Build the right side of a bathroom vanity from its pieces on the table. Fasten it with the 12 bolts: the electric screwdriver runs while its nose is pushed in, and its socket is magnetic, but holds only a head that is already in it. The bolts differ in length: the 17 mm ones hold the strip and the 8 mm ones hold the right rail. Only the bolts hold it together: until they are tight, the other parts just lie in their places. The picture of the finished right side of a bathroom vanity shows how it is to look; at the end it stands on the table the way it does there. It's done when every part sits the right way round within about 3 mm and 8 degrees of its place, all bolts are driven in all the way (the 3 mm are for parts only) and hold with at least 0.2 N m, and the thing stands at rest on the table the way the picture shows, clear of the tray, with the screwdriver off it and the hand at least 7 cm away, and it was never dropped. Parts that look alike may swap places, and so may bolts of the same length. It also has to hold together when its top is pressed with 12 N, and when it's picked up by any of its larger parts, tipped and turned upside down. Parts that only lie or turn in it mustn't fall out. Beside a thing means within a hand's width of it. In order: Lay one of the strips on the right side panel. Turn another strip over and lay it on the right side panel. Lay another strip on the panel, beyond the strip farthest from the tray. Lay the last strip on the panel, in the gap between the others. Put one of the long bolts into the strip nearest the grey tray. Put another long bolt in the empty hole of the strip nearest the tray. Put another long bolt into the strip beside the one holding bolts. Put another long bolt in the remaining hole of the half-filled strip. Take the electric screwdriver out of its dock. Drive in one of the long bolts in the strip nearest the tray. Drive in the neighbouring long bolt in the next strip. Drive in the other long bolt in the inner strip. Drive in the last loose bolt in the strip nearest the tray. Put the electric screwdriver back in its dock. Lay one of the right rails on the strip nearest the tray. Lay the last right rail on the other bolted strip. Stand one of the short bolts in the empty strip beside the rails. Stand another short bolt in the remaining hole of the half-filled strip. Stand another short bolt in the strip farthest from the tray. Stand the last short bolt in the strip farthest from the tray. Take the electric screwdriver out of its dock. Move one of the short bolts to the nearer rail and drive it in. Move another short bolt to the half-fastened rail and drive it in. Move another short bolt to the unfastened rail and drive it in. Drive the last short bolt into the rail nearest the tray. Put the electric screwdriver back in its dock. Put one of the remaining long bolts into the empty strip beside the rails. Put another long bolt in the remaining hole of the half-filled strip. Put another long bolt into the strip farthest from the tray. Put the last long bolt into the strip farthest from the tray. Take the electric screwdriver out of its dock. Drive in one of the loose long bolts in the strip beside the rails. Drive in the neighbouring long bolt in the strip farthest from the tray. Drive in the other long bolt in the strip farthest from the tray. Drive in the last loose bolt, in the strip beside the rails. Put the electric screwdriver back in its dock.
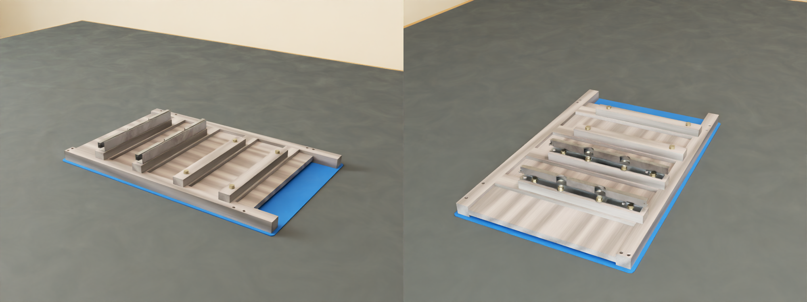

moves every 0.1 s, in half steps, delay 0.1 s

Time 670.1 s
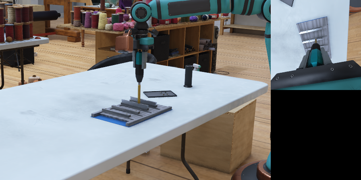C514 R505592714501600500581499442033

hold
hold
hold
hold
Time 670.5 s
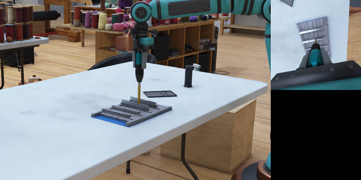C514 R505592714501600500581499442033

hold
hold
hold
hold
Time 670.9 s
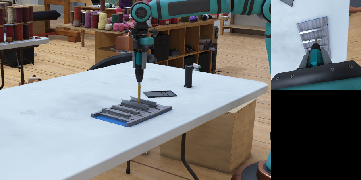C514 R505592714501600500581499442033

hold
hold
hold
hold
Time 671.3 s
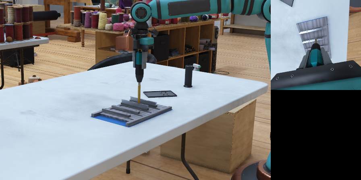C514 R505592714501600500581499442034

hold
hold
hold
hold
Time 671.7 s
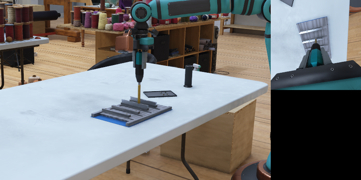C514 R505592714501600500581499442034

hold
hold
hold
hold
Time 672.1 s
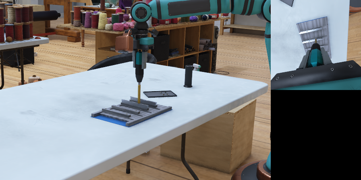C514 R505592714501600500581499442034

hold
hold
R502494500
R502480500
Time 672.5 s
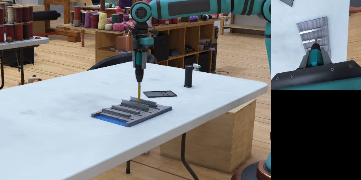C514 R505592714501600500581499442034

R501468494
R498464473
R493468448500502500500
R489478424500504500500
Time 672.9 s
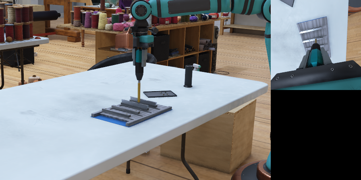C514 R505589713501600500581499442034

R486488413
R489502422500504500500
R493510438
R498518461
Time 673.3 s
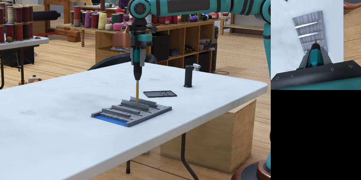C514 R503588701501600500580499440034

R501518482498502500500
hold
hold
hold
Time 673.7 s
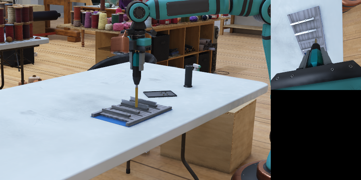C514 R502591696502600500580499439034

hold
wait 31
R502498500
R500504498
R500506498
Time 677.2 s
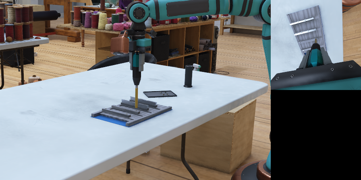C514 R502592696501600500579499439034

R500508500
R500506500
R502506502
R502504500
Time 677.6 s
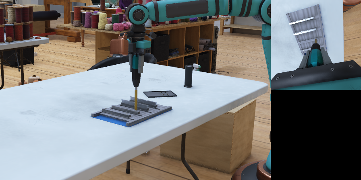C514 R502593696501600500579499439034

R502504500
R502502500
R502502500
R502504500
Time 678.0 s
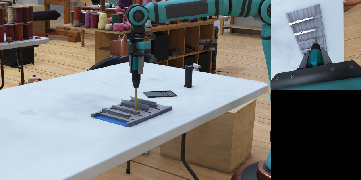C514 R502594696502600500579499439034

hold
R502504500
hold
R504502501
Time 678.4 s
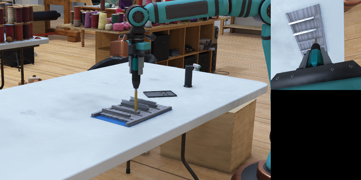C514 R502595696502600500579499439034

hold
hold
R502502500
hold
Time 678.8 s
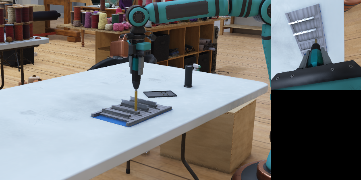C514 R502595696501600500579499439033

R502498500
R502496500
R502494500
hold
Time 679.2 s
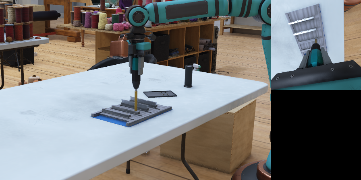C514 R502595696502600500579499439033

hold
hold
hold
hold
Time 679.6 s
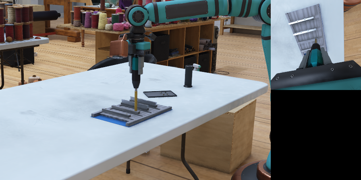C514 R502595696502600500579498439033

hold
hold
hold
hold
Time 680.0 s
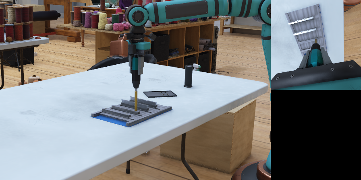C514 R502595696502600500579498439033

hold
hold
R504492501
R504486501
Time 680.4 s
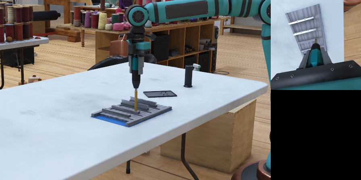C514 R502595696502600500579498439033

R504474501
R504460503
R500454516
R497458536
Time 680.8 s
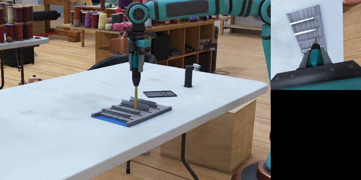C514 R502592696502600500579499439033

R491468559
R489480577
R487488589
R484492593
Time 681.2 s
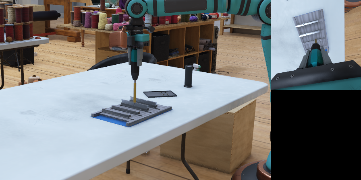C514 R500587705502600499579498439033

R487496589
R488502579
R494510556
R497516532
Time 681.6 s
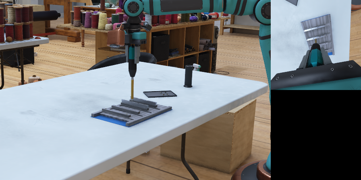C514 R497588718501600499579498439033

R500514512
R501506504
hold
hold
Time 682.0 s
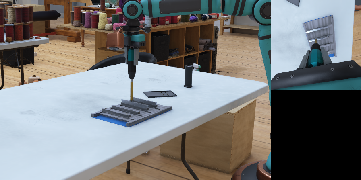C514 R497590721502600500579499439033

hold
hold
hold
hold
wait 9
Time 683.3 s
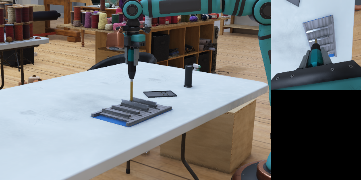C514 R497590721502600500579499439033

hold
hold
hold
hold
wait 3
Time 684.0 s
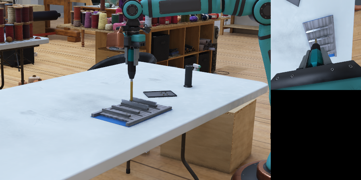C514 R497590721502600500579499439033

hold
hold
hold
hold
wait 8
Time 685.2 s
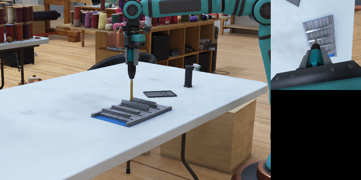C514 R497590721502600500579499439033

hold
R502498502
R500502502
R500504502
R500504500
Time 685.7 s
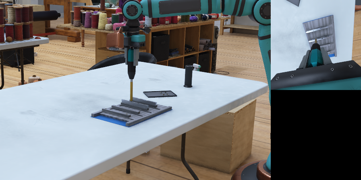C514 R497591721502600500579499439033

R500500500
R500500498
R500500500
R502502500
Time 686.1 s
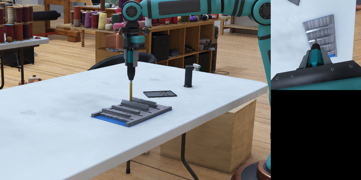C514 R496592721502600500579498439033

R502502500
R502502500
R504500501500500502500
R504500501
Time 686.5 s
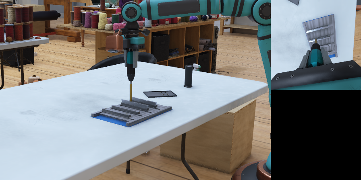C514 R496593721502600500579498439033

hold
R502498500
R502498500
hold
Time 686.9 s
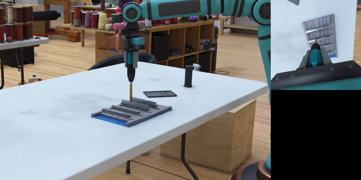C514 R496594721502600500580499439033

hold
hold
R502500500
hold
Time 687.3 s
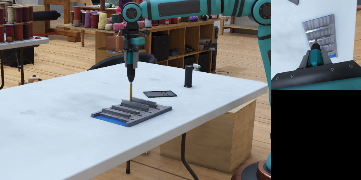C514 R496594721502600500580499439033

hold
hold
R502500500
hold
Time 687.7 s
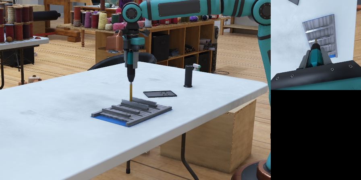C514 R496594721502600500580499439033

hold
hold
hold
hold
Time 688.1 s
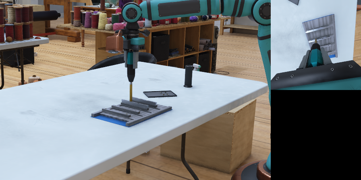C514 R496594721502600500580499439033

R502502500
hold
hold
hold
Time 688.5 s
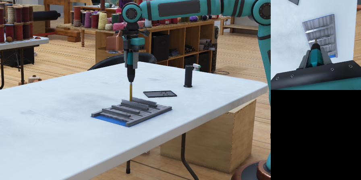C514 R496594721502600500579498439033

hold
hold
R502502500
hold
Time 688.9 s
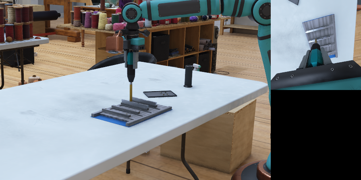C514 R496594721502600500580499439033

hold
hold
hold
hold
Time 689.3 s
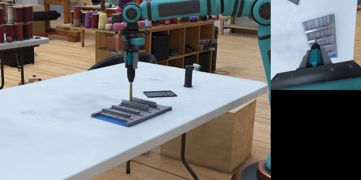C514 R496594721502600500580498439033

hold
R502502500
hold
hold
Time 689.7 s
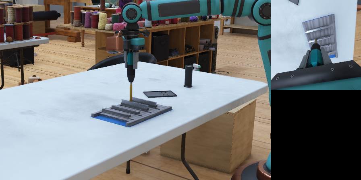C514 R496594721502600500580498439033

R502502500
hold
hold
hold
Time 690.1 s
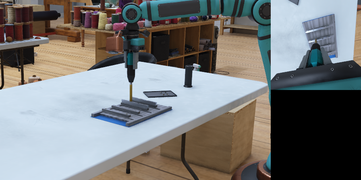C514 R496594721502600500580499439033

R502502500
hold
hold
hold
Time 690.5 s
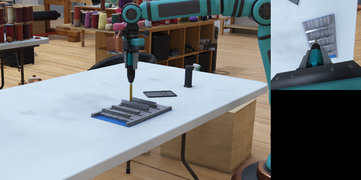C514 R496595721502600500580499439033

R502502500
hold
hold
hold
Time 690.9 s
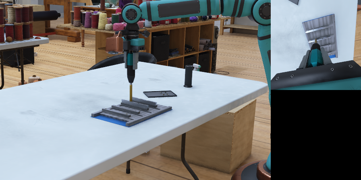C514 R496595721502600500580499439033

hold
R502502500
hold
hold
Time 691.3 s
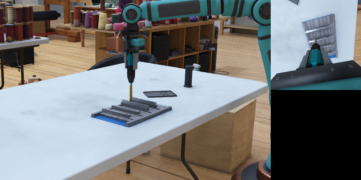C514 R496595721502600500580499439033

R502502500
hold
R502504500
hold
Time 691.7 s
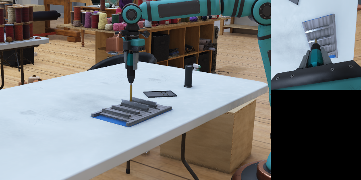C514 R496595721502600500580499439033

hold
hold
hold
hold
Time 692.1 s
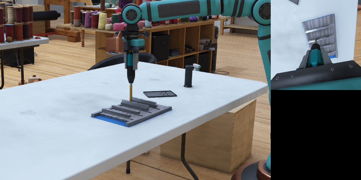C514 R496595721502600500580499439033

hold
hold
hold
hold
